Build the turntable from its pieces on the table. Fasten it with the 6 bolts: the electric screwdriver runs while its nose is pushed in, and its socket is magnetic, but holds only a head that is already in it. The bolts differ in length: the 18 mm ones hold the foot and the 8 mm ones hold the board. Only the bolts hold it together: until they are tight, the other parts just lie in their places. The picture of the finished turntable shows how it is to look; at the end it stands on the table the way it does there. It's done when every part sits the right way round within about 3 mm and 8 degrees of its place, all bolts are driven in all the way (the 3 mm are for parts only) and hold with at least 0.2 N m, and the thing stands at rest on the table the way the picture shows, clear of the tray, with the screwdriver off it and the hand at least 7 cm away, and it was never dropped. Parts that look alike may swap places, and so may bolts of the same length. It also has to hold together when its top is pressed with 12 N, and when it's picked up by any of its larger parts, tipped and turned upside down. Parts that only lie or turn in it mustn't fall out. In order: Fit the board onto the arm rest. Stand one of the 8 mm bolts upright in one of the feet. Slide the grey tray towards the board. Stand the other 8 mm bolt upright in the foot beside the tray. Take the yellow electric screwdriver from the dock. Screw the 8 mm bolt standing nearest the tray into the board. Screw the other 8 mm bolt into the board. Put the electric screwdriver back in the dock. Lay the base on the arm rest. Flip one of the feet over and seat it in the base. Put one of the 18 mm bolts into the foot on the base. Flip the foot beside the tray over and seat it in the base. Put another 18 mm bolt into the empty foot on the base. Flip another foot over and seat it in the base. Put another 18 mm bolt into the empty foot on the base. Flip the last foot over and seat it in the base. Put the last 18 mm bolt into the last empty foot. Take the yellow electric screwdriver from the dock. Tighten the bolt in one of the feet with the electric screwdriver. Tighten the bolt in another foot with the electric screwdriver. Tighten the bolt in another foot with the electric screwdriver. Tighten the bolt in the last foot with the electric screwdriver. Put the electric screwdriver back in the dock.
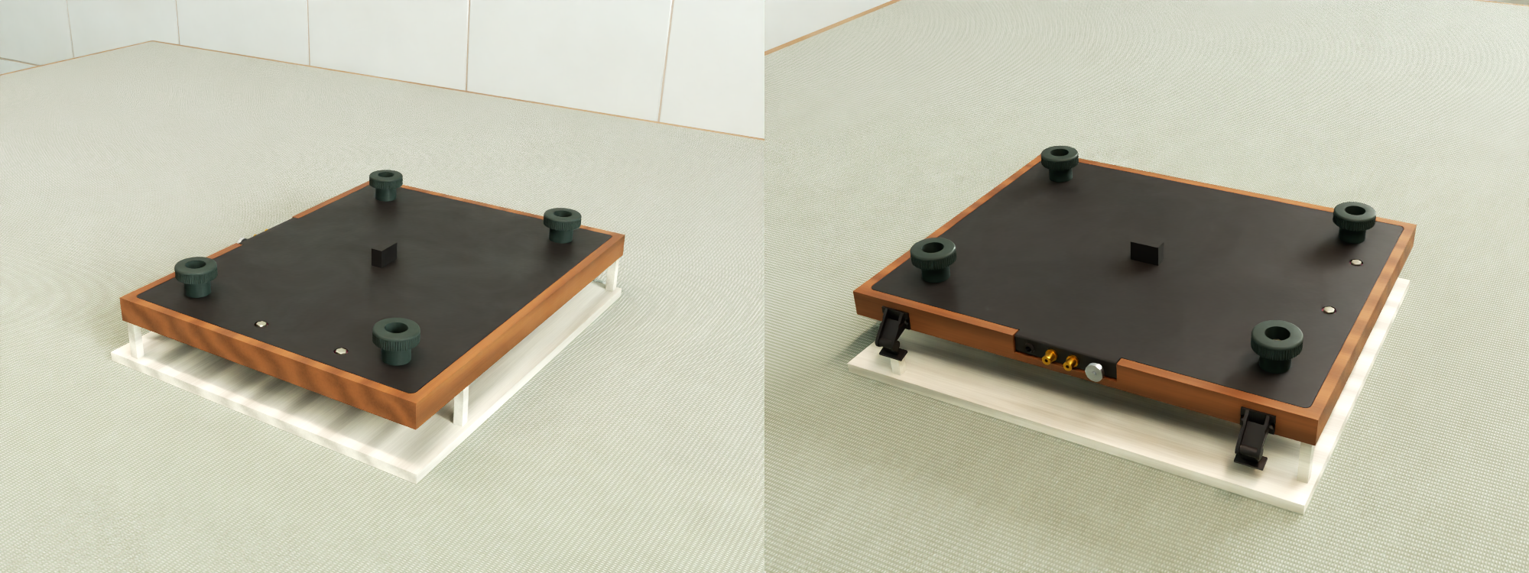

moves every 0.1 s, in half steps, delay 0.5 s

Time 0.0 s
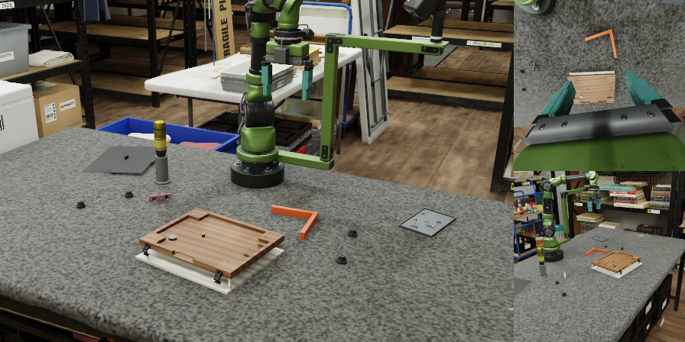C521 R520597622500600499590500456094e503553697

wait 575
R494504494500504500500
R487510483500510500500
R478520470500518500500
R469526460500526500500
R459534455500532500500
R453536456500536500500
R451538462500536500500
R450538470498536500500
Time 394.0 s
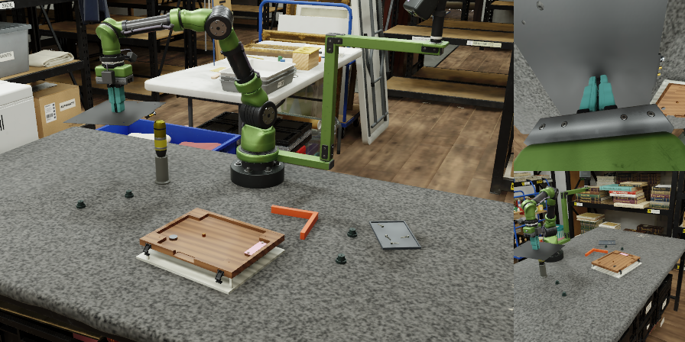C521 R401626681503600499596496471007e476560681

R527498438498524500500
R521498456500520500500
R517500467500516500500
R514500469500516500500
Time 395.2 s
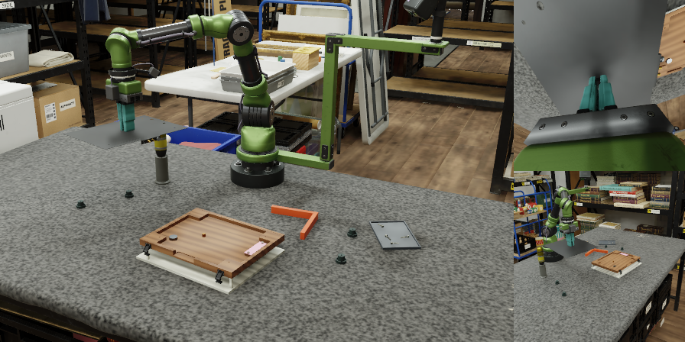C521 R418626638502600498567497426007e489562667

R576502426500532500500e544516473
R578502428500532500500
R578506428500532500500
R574512427502534500500
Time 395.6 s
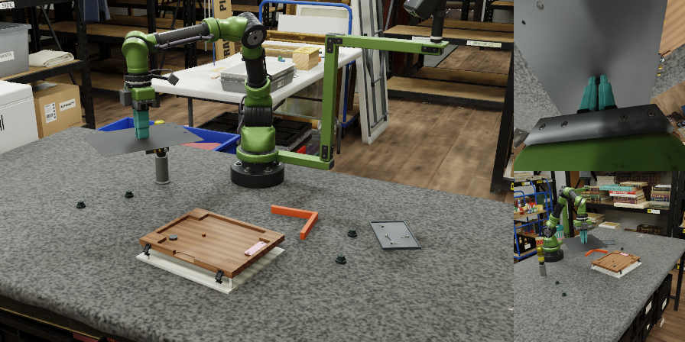C521 R432625621500600497545498411007e498563663

R567520431502536498500
R561530438500538498500
R554540444500538500500e537542463
R548548451500536500500
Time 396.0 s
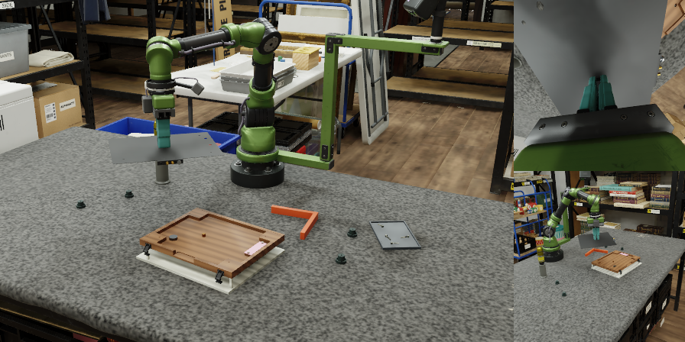C521 R449626605500600498522498402007e507567658

R539556459500536500500
R531562466500536500500
R526570474500536500500
R526572476500536500500
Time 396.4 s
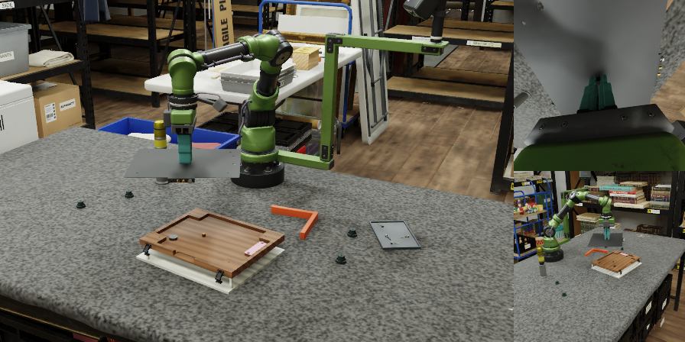C521 R462633591500600499494499400007e515575649

R526570478500536500500
R524566480500532498500e524552476
R517558487500522498500
R509548493500512500500
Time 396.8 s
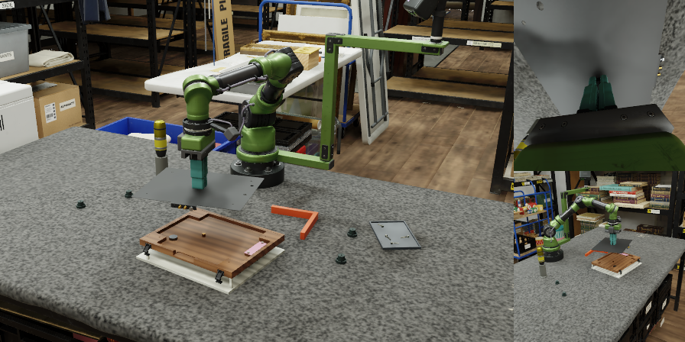C521 R470646583499600499467499406007e521584643

R504536498
R500524500500502500500
R500514500
R500508500
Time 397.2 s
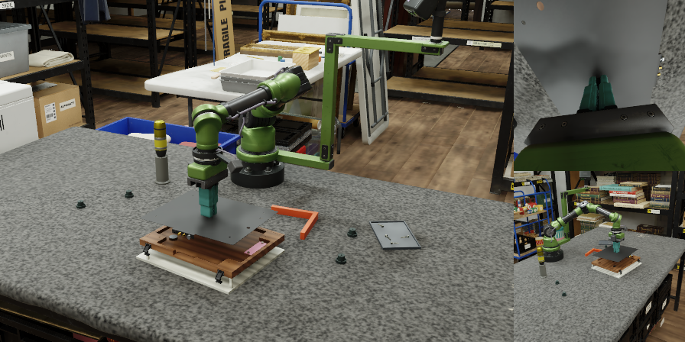C521 R474661579500600499446499416007e525595637

R500504500
R500502500
hold
hold
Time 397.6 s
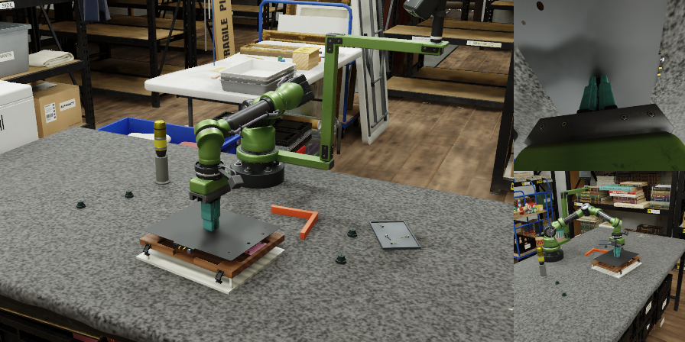C521 R475667579500600499444499417007e526598636

hold
hold
hold
hold
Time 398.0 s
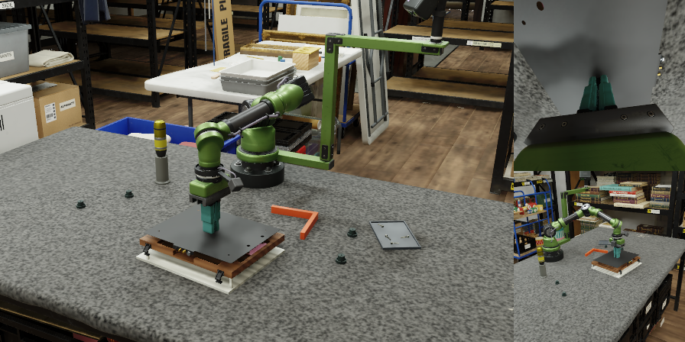C521 R475668579500600499444499417007e526598636

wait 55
R500500500502500500500
R500504502
R502506504
R502506502
hold
R500502500
hold
R498500502
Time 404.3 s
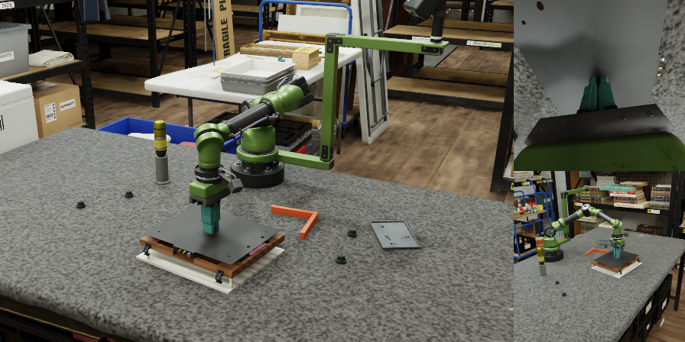C521 R475669579500600500444500417007e527599636

hold
R502498498
hold
R500500498
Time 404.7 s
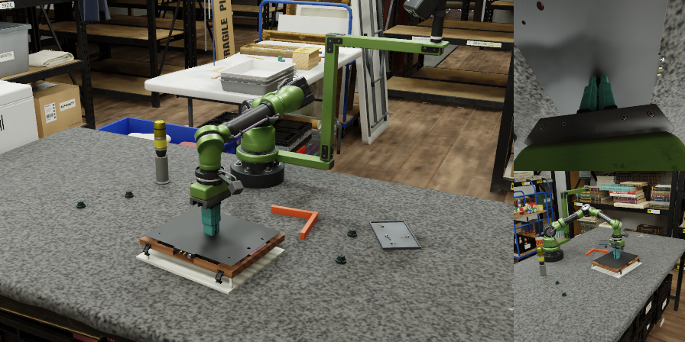C521 R475670579500600500444500417007e527599636

R498502500
R500506500
R500506502
R500506500
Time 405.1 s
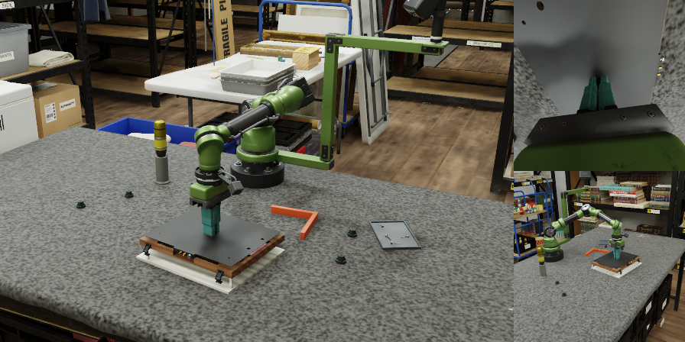C521 R475670579500600500444500417007e527599636

R500504500
R500504500
R498502500
R496500500
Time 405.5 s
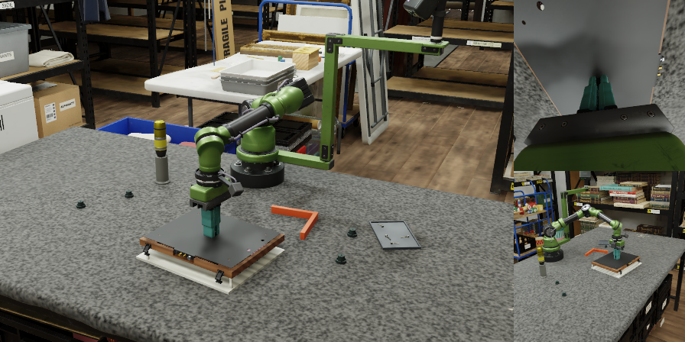C521 R475671579500600500444500417007e527600636

R496500500500500500500
R496500500
R496500498
R498502496
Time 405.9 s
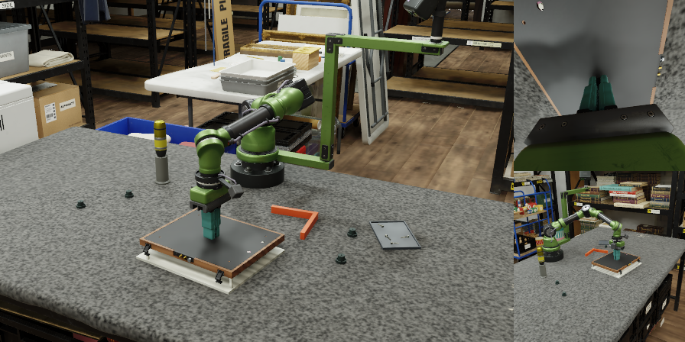C521 R475672579500600500444500417007e527600635

hold
R502502496
R504500498
hold
R504500502
hold
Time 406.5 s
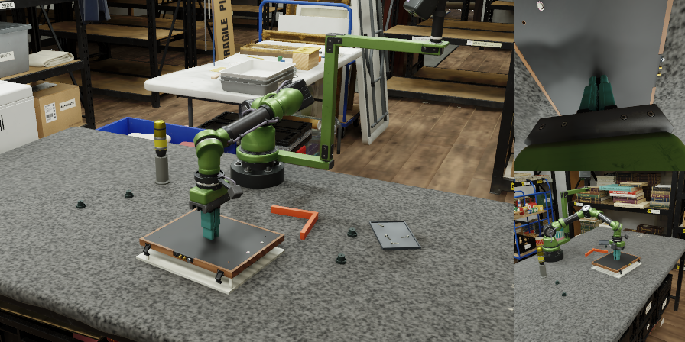C521 R475672579500600500444500417007e526600635

R502500504
hold
R500500502
R500500500
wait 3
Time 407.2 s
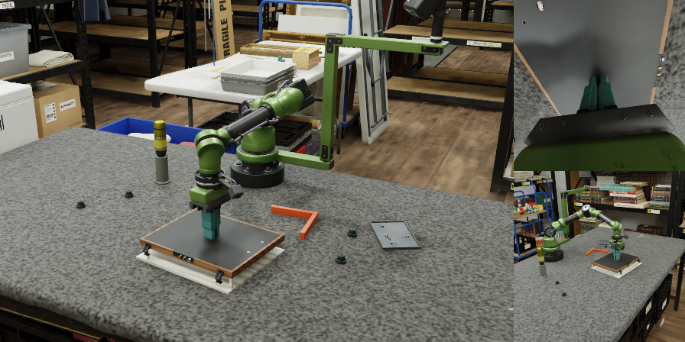C521 R475672579500600500444500417007e527600635

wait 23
R500500502
hold
R502500502
R504500502
R504500500
R504500498
hold
R502500496
R500500496
R498500498
R496500498
R496500500
R496500502
hold
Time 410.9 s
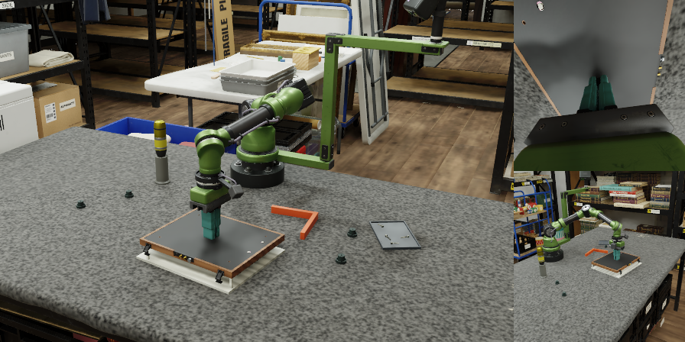C521 R475672579500600500444500417007e526600635

R498500502
R500500500
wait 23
R500502500500500500516
hold
hold
hold
hold
hold
hold
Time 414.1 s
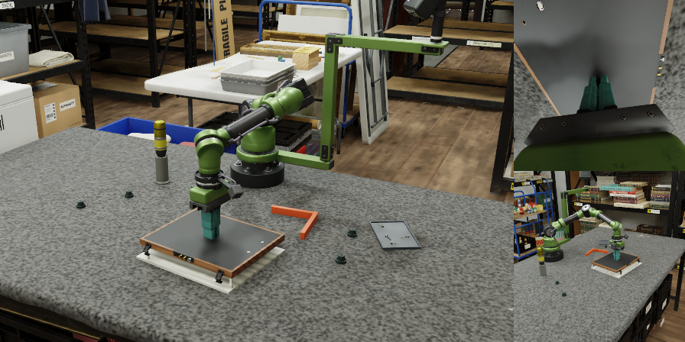C521 R475672579500600500444500417010e526600635

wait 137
R502494500
R506480500500500498500
R514466499496502496500
R530464498493502489500
R540470499491500485500
R536480499491500485500
